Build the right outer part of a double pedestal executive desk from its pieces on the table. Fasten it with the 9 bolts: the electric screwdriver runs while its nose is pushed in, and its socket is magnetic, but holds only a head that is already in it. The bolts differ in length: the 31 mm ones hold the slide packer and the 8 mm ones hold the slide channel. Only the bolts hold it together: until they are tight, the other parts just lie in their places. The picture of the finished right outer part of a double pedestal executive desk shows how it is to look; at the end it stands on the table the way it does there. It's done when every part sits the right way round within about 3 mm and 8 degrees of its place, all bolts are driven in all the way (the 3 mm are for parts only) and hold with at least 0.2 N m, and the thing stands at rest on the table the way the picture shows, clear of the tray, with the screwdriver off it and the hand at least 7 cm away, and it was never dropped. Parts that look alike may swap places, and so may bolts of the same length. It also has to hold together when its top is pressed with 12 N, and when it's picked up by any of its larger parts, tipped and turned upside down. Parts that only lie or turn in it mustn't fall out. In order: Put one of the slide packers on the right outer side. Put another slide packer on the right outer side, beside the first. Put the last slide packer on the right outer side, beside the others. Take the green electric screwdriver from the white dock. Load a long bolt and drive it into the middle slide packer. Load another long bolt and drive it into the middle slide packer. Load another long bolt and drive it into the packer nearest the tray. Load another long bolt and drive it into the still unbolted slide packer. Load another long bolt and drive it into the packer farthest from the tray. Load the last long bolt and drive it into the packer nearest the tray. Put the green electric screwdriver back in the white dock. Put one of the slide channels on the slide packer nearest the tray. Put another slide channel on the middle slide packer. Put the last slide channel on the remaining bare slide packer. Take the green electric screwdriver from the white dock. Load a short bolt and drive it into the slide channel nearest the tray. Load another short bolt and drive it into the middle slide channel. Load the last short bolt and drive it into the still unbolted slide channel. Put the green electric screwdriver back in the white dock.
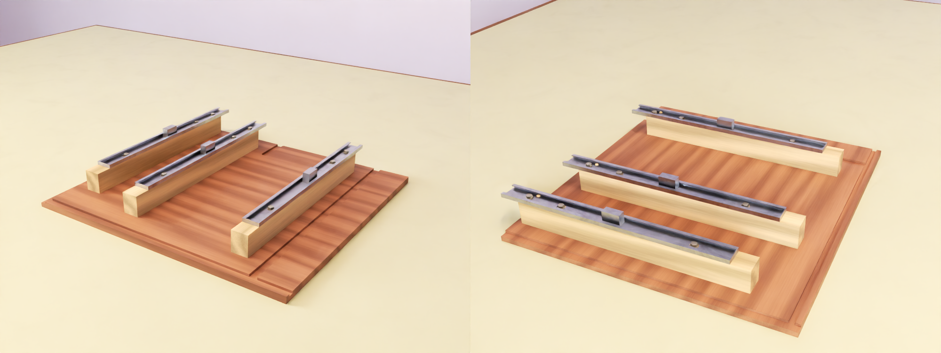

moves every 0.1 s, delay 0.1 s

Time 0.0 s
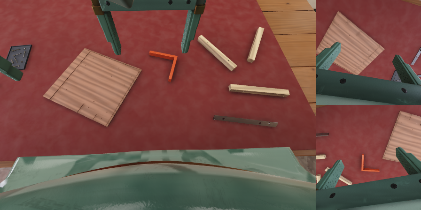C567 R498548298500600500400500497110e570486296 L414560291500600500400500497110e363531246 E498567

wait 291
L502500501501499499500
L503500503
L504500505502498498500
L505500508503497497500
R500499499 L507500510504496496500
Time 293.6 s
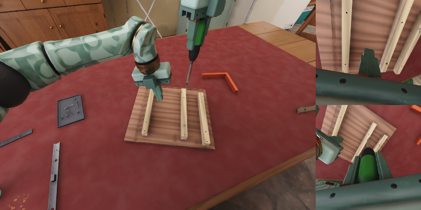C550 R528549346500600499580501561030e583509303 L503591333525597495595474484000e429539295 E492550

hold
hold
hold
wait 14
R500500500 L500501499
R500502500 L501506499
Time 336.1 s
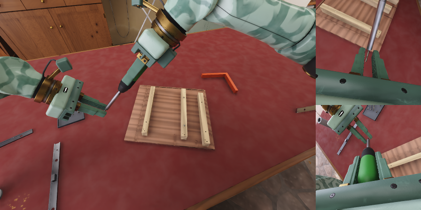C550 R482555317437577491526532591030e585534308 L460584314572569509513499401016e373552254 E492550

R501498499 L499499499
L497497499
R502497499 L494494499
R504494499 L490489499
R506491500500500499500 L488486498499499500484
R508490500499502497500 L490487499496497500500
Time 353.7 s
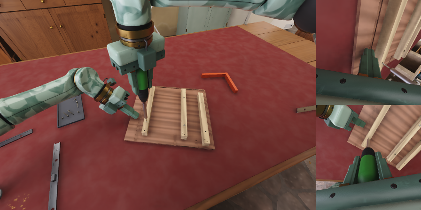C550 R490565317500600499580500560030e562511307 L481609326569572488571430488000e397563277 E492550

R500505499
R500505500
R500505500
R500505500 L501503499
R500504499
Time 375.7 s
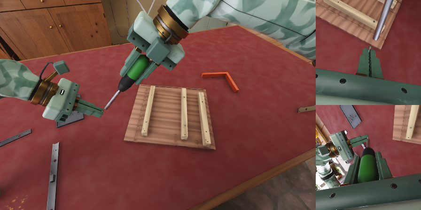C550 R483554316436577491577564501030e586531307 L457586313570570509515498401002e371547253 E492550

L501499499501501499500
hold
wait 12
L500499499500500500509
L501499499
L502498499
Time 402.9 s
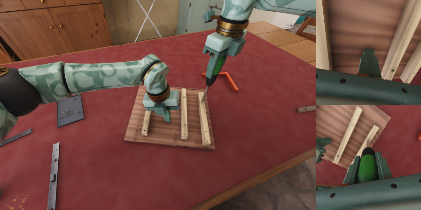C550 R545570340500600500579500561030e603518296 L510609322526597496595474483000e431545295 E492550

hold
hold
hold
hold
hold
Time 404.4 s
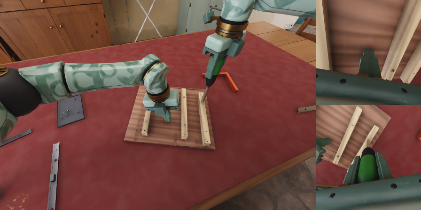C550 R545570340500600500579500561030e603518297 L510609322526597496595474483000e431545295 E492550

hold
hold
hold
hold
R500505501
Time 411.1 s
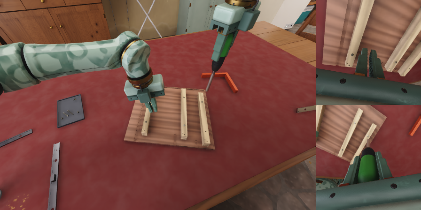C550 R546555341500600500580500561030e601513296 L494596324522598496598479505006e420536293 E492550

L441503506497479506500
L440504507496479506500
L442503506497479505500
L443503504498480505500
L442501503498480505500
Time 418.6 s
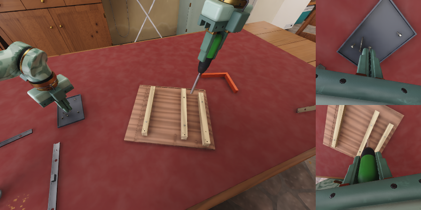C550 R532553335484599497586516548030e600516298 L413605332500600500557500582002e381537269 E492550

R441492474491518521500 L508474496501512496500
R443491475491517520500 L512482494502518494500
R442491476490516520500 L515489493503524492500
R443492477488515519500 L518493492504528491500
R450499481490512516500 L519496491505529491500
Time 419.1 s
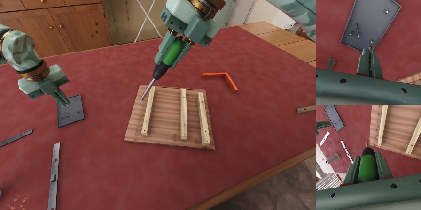C550 R501549323449585493584552515030e593529304 L418594330511599502579491560002e379532266 E492550

R460504485493508512500 L520497491506530490500
R472509489496504507500 L520497491507529490500
R482512494498502503500 L519497491508528491500
R489511497 L520496491510528492500
R494507498 L519497491510527492500
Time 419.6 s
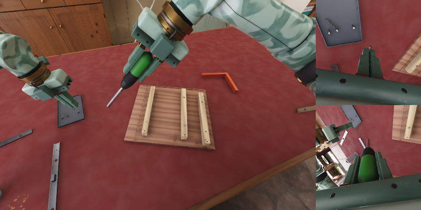C550 R484553317436576491577564501030e585539308 L429593325529596504595471508002e376535262 E492550

R498503499 L519496491511526491500
L519496491512526491500
L519495491514527492500e495503494
Re502496501 L520495491515527492500
L519495491515527492500
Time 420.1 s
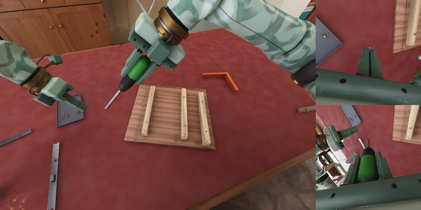C550 R483554317436576491577564501030e584540308 L439590321545589506581463455002e374537258 E492550

L518494491516525492500
L518495491517524492500
L518495491518524492500
L518496491518523493500
L519496490519522493500
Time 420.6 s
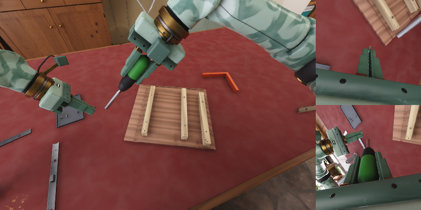C550 R483554317436576491577564501030e584539308 L449588316560579508545475414002e372540254 E492550

L518495491518520493500
L515496493516517494500
L510497495512512495500
L506498497507507497500
L503498498503503499500
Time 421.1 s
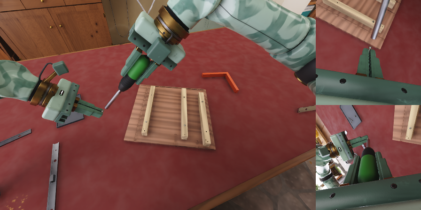C550 R483554317436576491577564501030e584539308 L457586313571570509515498401002e371544252 E492550

L501499499
hold
hold
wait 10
L501499499500500500509
L501498500
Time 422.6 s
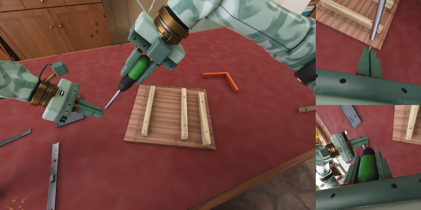C550 R483554317436576491577564501030e584539308 L457586313571570509513499401002e371545252 E492550

L502497500
L503496501
L505495501
L504494501
L504495500
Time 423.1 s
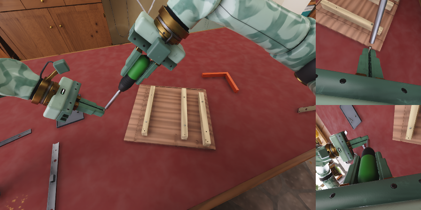C550 R483554317436576491577564501030e584539308 L458585313571570509513499401003e372544254 E492550

L503496499
L503496499
L503496499
hold
hold
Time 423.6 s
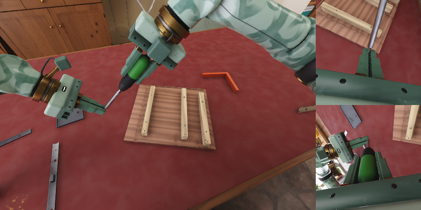C550 R483554317436576491577564501030e584539308 L460583313571570509513499401003e372544255 E492550

L501498499
hold
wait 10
L501499500500500500490
hold
hold
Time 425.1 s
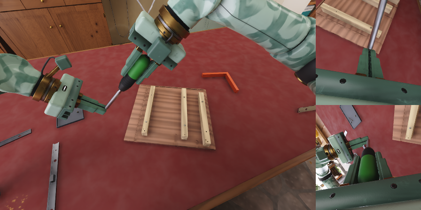C550 R483554317436576491577564501030e584539308 L460583313571570509513499401002e372544255 E492550

hold
R500499499501499500500
R499500499502497501500
R499500499505494501500
R499500499510488502500
R499500499514484502500
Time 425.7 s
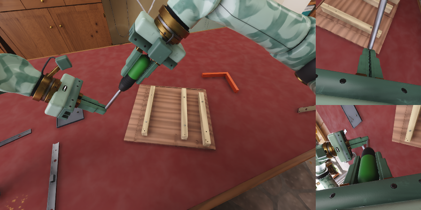C550 R483554317436577491576564510030e584538308 L460583313571570509513499401002e372544255 E492550

R499500499515482502500
R499500499516481502500 L501498499501500499500
R499500498515482502500
R499500498514483502500
R499500498514483502500
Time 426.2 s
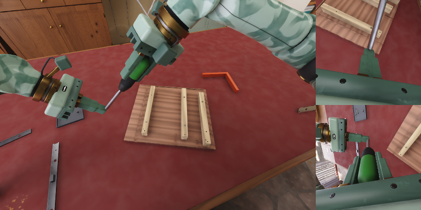C550 R483554316436577491564559550030e585537308 L460583313571570509513499401000e372544255 E492550

R499500499514483502500
R499500499515482503500
R499500499515482503500
R499500499515482503500
R499500499514483502500
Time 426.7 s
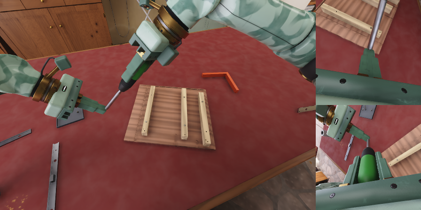C550 R483554316436577491540543581030e585536308 L460582313571570509513500401000e372544255 E492550

R499499499511487501500
R499499499506493501500
R500500499503497501500
R500500499
R500500499500500500500
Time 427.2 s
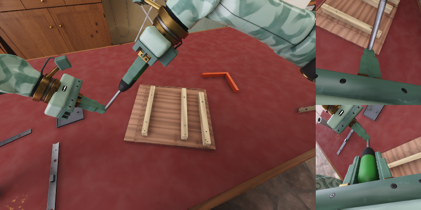C550 R483554316436577491525531592030e585536307 L460582313571570509513500401000e372544255 E492550

hold
hold
hold
hold
hold
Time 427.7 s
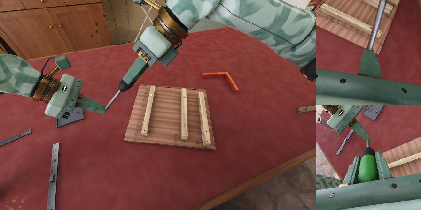C550 R483554316436577491525531592030e585536307 L460583313571570509513499401000e372544255 E492550

hold
hold
hold
hold
hold
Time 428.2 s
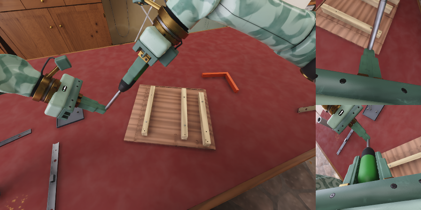C550 R483554316436577491525531592030e585536307 L460583313571570509513500401000e372544255 E492550

hold
hold
hold
hold
hold
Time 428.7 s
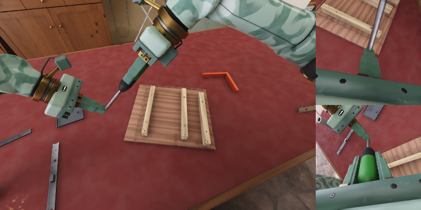C550 R483554316436577491525531592030e585536307 L460583313571570509513500401000e372544255 E492550

hold
hold
hold
hold
hold
hold
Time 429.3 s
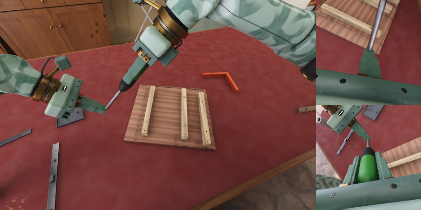C550 R483554316436577491525531592030e585536307 L460583313571570509513500401000e372544255 E492550

hold
hold
hold
hold
hold
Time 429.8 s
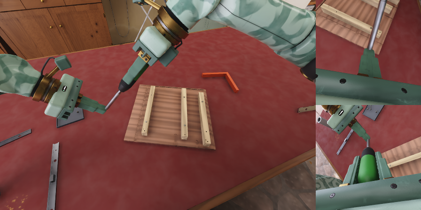C550 R483554316436577491525531592030e585536307 L460583313571570509513500401000e372544255 E492550

hold
hold
hold
hold
hold
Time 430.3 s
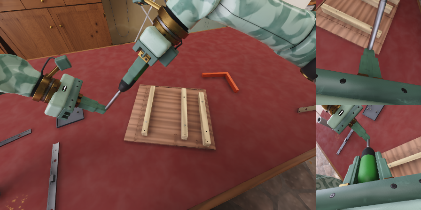C550 R483554316436577491525531592030e585536307 L460583313571570509513500401000e372544255 E492550

hold
hold
hold
hold
hold
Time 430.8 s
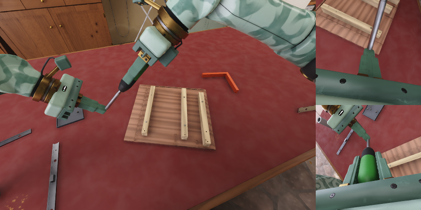C550 R483554316436577491525531592030e585536307 L460583313571570509513500401000e372544255 E492550

hold
L500499499500500500516
hold
hold
R500498499
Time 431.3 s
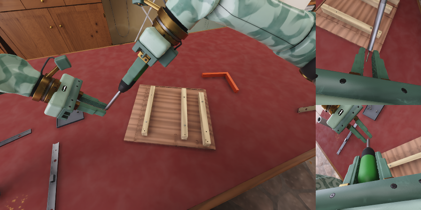C550 R483555316437577491525531591030e585536307 L460582313571570509513500401016e372544255 E492550

hold
R501497499 L497497499
R502496500 L494494499
R505493500 L490490498
R510491499499501499500 L491488497498498500484
R520489498498503496500 L497488495494495501500
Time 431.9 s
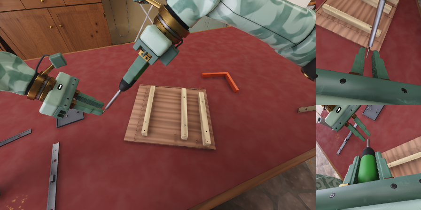C550 R483554316437577491525531592030e585535307 L459581313571570509513499401016e371543253 E492550

R532490496498506491500 L510492494489492502500
R543493493497509486500 L526500493484488503500e510492520
R552496490495512481500 L538506493481485503500
R557497488495514479500 L543508492480483504500
R560496487496515478500 L543508491480482505500
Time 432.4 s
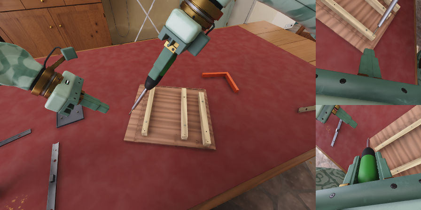C550 R502549314452588494543529585030e595526302 L466578310567574505531478408000e375539260 E492550

R565497488497517476500 L546509490480480505500
R563498489498517477500 L546509491480480505500
R553498489500515479500 L547510491480479506500
R541496490500512483500 L548510491480478507500
R527496493500508489500 L548509491480478507500
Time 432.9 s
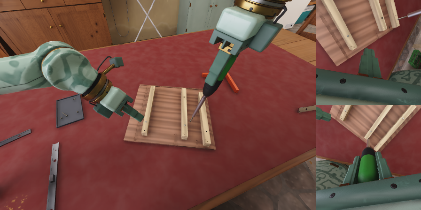C550 R534549308489599499574509567030e607514292 L491584305558581498563453438000e392538279 E492550

R515497496500504494500 L544508492482479507500
R506499499 L537507494486482506500
L529505495490486504500
L520504496493490503500
L512502498496494502500
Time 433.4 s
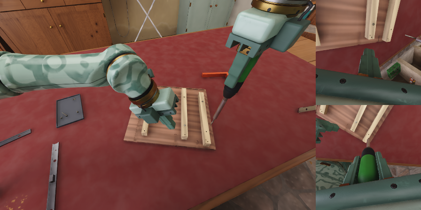C550 R541548306500600499579501561030e609511289 L512588302550586492584450479000e414538291 E492550

hold
hold
hold
hold
L500500499
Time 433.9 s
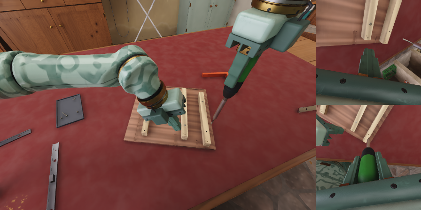C550 R541548306500600499579501561030e609511289 L516589301549587492586451485000e418538292 E492550

hold
hold
hold
hold
hold
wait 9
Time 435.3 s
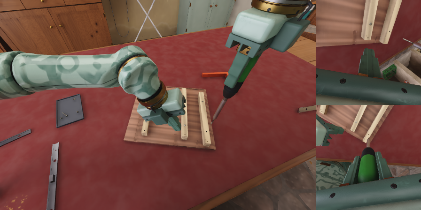C550 R541548306500600499579501561030e609511289 L516589301549587492586450485000e418538292 E492550

hold
hold
hold
hold
hold
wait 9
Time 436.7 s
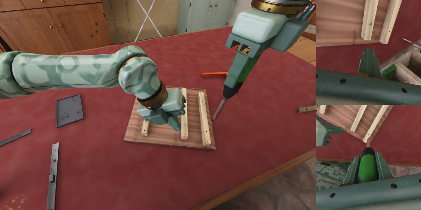C550 R541548306500600499579501561030e609511289 L516589301549587492586450485000e418538292 E492550

R500501499 L500504499
R500504499 L500509499499500500500
R501511500 L501518498
R501516500 L501525498
R500518500 L501529498e501514499
R499518500 L501529499
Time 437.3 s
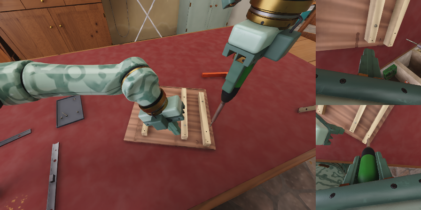C550 R542553306500600499579501561030e610514289 L516596301549587491586450486000e418542292 E492550

R499514499501500500500 L501524499
R500508499 L500516500
R500503499 L500508500
L500504499
hold
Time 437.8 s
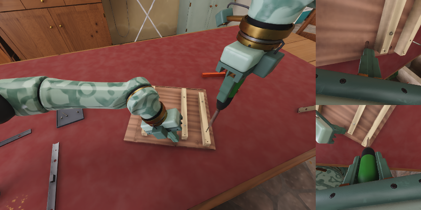C550 R541560306500600500579500561030e611518290 L516607301549587491586450485000e419548292 E492550

hold
L499500500
hold
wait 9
L500502499
hold
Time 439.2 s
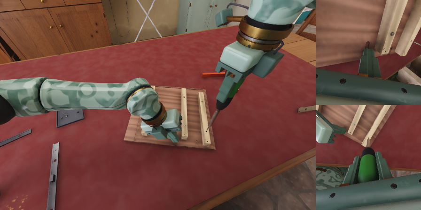C550 R541560306500600500579500561030e611518290 L516608301549587491585450485000e419549292 E492550

hold
L500503499
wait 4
L500503499500500500500
hold
Le500507498
hold
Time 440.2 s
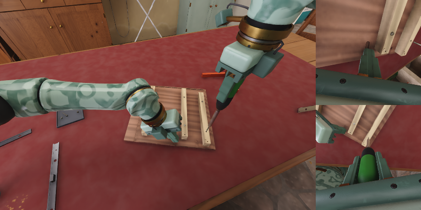C550 R541560306500600500579500561030e611518290 L516608301549586491585450485000e419549292 E492550

hold
hold
hold
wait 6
R500500500
R500501500
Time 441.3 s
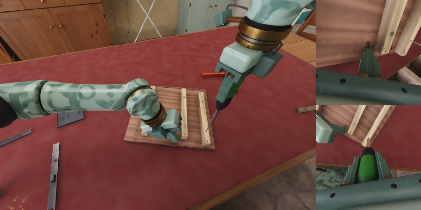C550 R541560307500600500579500561030e611518290 L516608301549586491585450485000e419551292 E492550

R500502500
R500503500
R500505500
R500505500
R500499500
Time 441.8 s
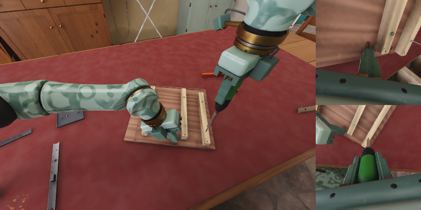C550 R541562307500600500579500561030e611519290 L516608301549586491585450485000e419551292 E492550

R500496500
hold
hold
hold
hold
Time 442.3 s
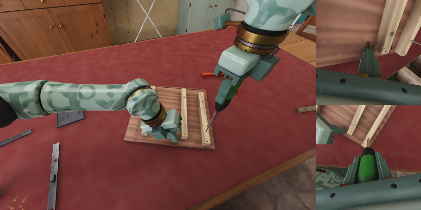C550 R541562307500600500579500561030e611519290 L516608301549586491585450485000e419551292 E492550

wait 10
R500499499
R500500499
R500500499
hold
R501499499
hold
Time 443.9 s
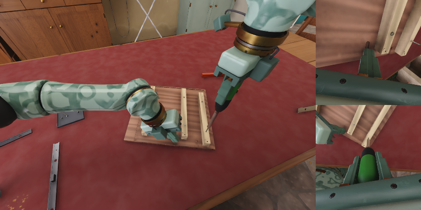C550 R541562307500600500579500561030e611519290 L516608301549586491585450485000e419551292 E492550

R500499500
R500500501
R500502501
R500503500
R499504499
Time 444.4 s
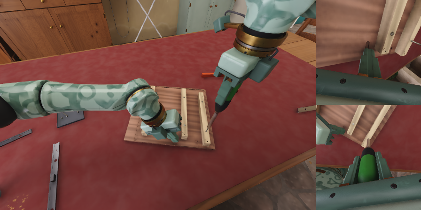C550 R542563307500600500579500561030e611519290 L516608301549586491585450485000e419551292 E492550

R499504499
R500504500
R500504500
R500505500
R500505499
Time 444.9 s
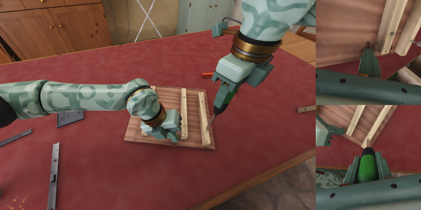C550 R541566307500600500579500561030e611521291 L516608301549586491585450485000e419551292 E492550

R500505499
R500504500
R500503500
R500502500
R500503500
